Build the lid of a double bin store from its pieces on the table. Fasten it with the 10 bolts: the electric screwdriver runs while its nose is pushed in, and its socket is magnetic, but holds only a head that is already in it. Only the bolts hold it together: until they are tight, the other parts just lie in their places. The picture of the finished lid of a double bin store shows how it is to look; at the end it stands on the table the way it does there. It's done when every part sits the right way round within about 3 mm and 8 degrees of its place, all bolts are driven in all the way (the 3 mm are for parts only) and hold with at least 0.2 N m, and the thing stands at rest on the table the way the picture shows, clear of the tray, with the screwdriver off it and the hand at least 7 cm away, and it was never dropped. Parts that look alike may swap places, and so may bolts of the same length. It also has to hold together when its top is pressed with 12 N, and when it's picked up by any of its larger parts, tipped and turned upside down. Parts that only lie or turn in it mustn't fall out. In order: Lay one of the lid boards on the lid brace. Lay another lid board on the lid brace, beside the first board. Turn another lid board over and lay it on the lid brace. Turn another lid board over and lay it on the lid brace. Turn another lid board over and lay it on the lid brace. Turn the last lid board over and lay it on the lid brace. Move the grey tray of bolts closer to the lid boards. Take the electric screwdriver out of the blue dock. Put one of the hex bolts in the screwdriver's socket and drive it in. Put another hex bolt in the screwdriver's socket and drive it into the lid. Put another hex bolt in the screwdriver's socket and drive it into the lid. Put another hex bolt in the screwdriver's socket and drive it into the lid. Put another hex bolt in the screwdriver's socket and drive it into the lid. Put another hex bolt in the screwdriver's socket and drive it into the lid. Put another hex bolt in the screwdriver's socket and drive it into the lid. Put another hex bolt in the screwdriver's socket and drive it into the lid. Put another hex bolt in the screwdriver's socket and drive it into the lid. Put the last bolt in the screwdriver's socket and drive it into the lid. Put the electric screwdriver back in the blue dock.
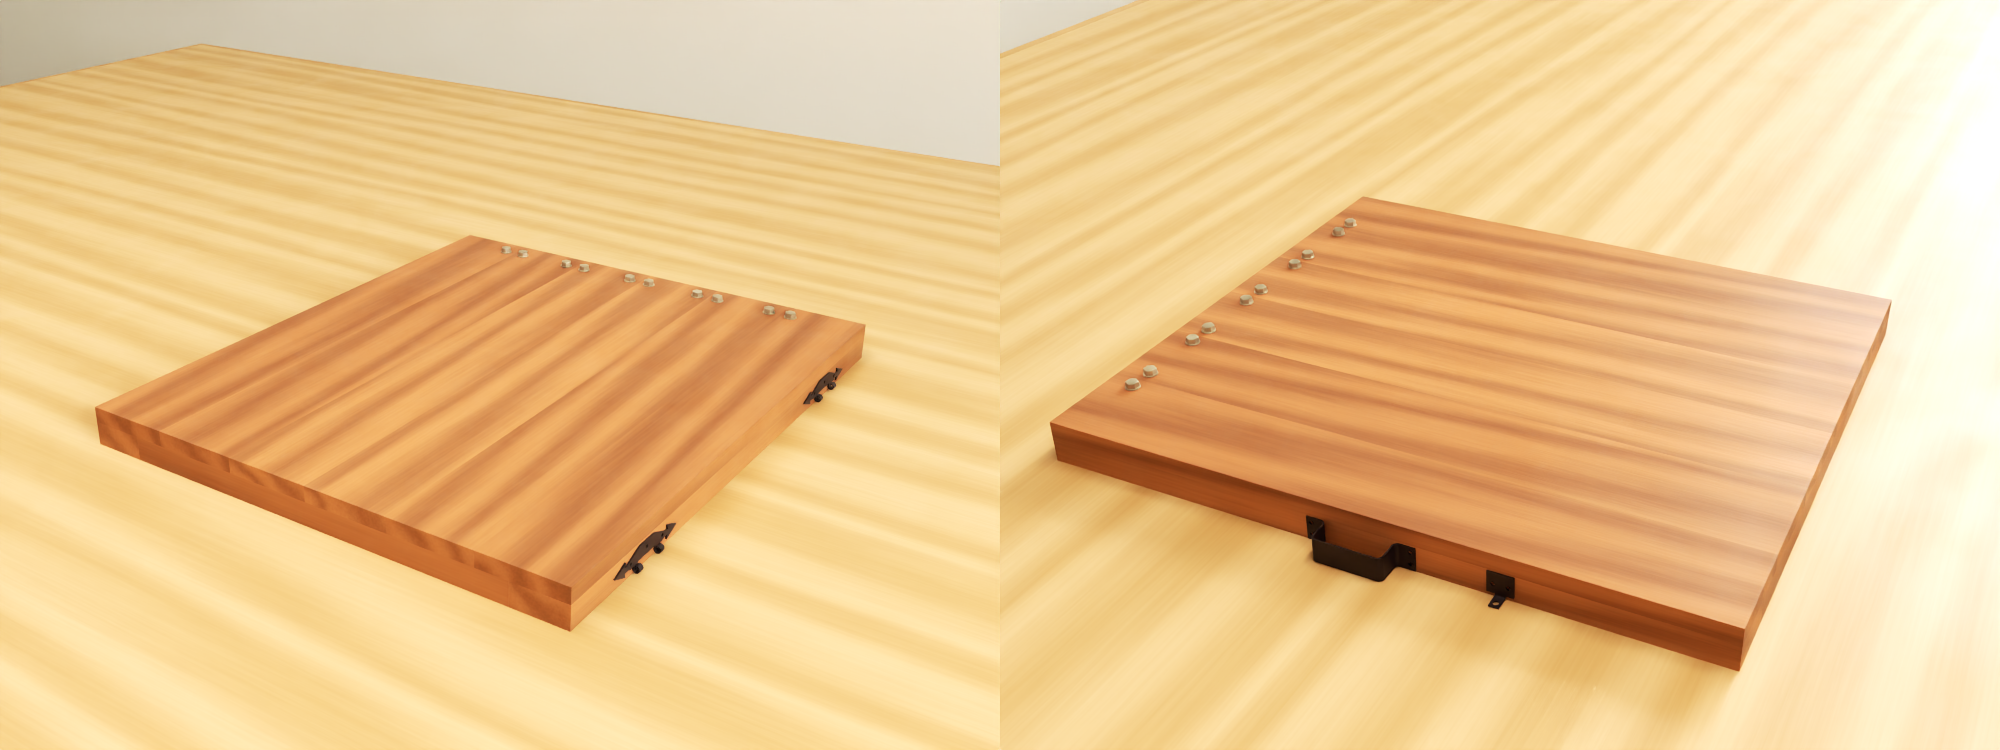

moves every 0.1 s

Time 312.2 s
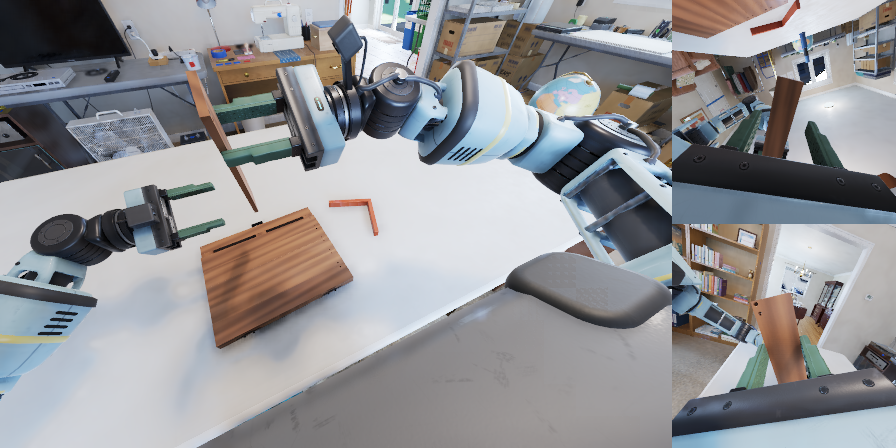C550 R467530310408500460465450579044e592545322 L445572327592500539466450580062e387584230 E477550

R500500500
hold
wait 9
L500500500500500500496
L505498502
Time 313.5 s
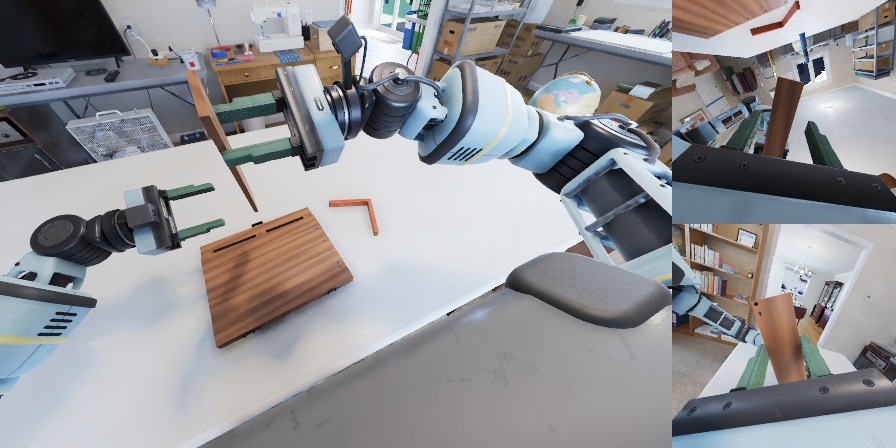C550 R467530310408500460465450579044e592545322 L445572327592500539466450580057e386584230 E477550

L512496503
L518494504e502498506
L520493504500500499500
L519494505
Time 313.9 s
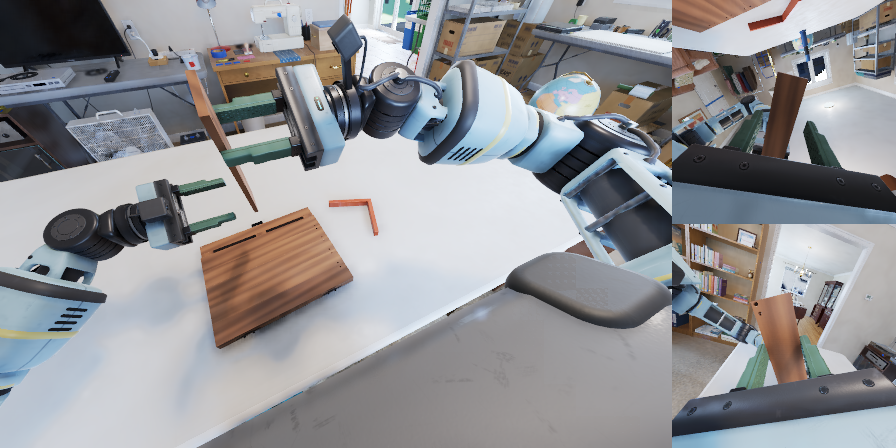C550 R467530310408500460465450579044e592545322 L452570329592499539466450580058e388584233 E477550

L517496505
L515497505
L513499504
L508500502
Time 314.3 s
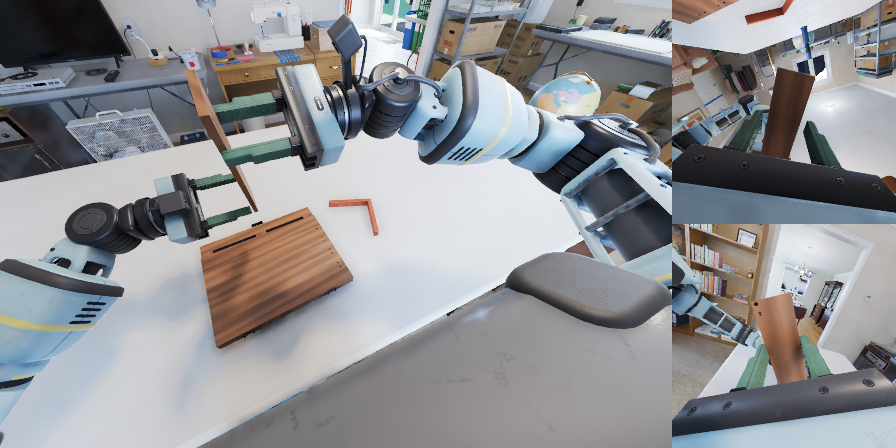C550 R467530310408500460465450579044e592545322 L459569331592499539466450580058e390584236 E477550

hold
hold
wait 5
L500500500500500500494
hold
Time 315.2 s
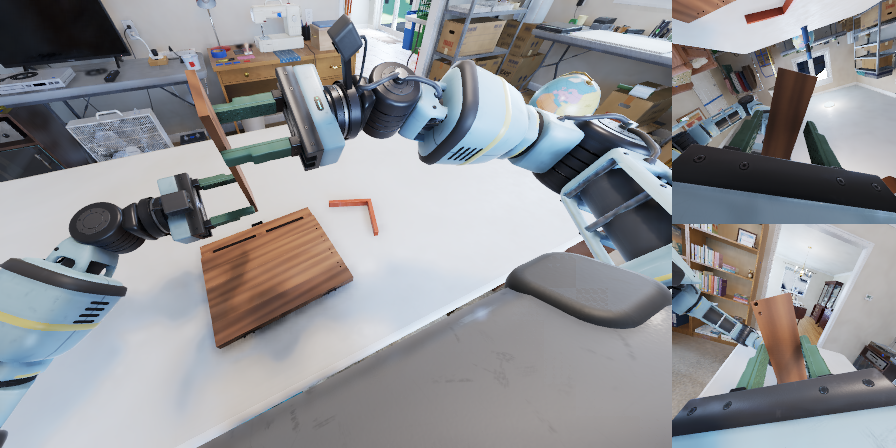C550 R467530310408500460465450579044e592545322 L459569331592499539466450580057e391584236 E477550

L500500500500500500494
L500500500500500500494
hold
L500500500500500500494
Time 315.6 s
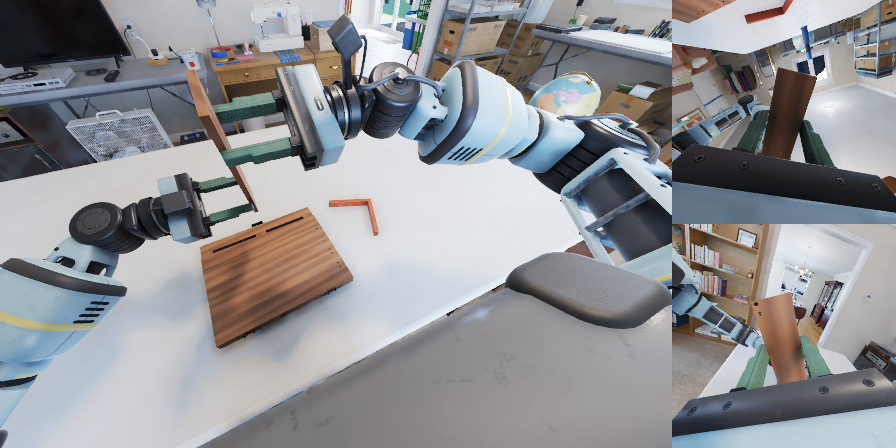C550 R467530310408500460465450579044e592545322 L459569331592499539466450580046e391584236 E477550

hold
hold
hold
L500500500500500500494
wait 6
R500500500500501500518
hold
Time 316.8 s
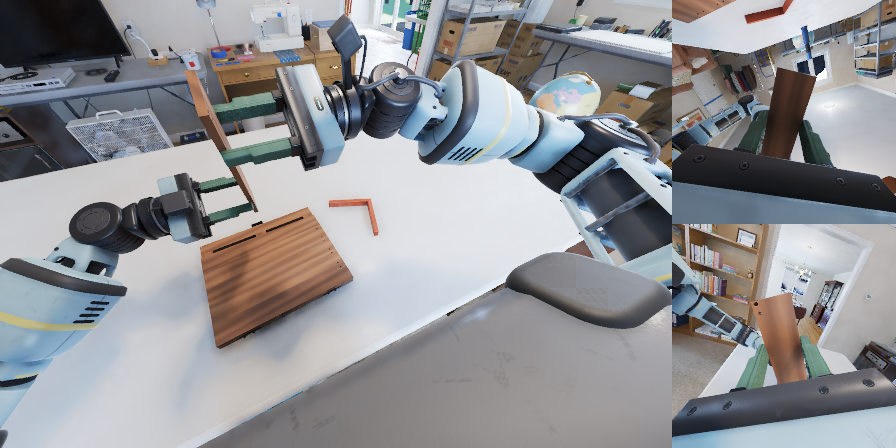C550 R467530310408500461466450580051e592545322 L459569331592499539466450580044e391584236 E477550

hold
R500500500
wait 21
E513500
E539500
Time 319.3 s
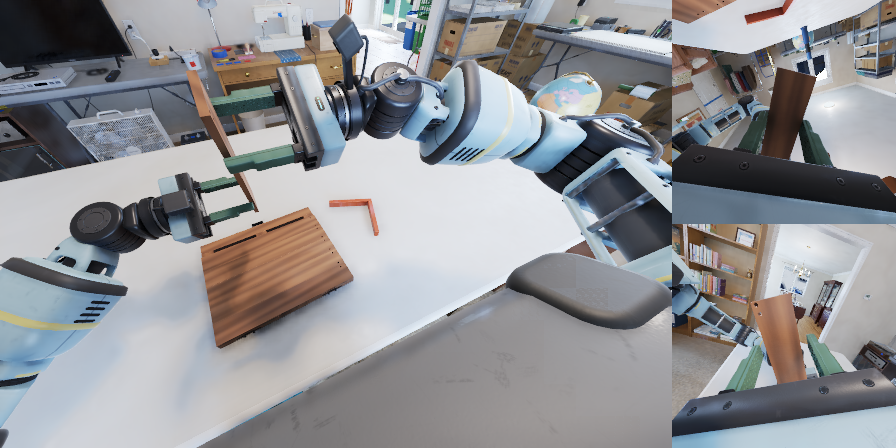C550 R468530310408500462467450580062e593545321 L460569331592499538466450580044e391584237 E477550

E573500
E599500
E608500
E597500
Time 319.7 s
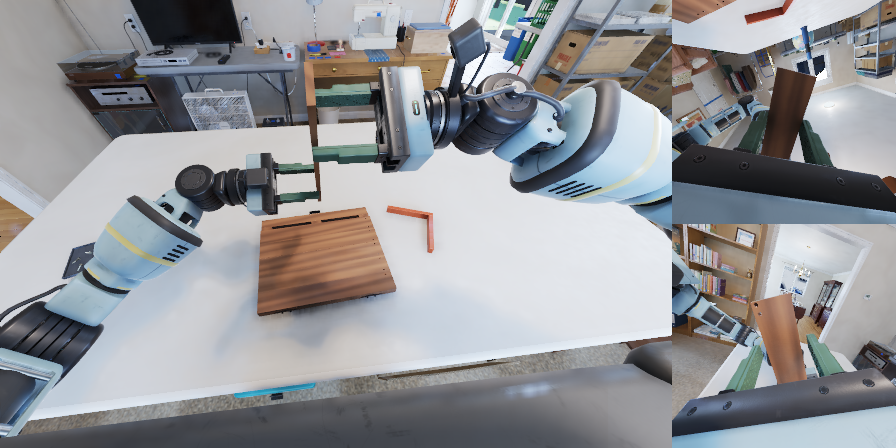C550 R498530317400500497498450587062e619545281 L498569339600499503497450587044e400584276 E498550

E567500
hold
hold
hold
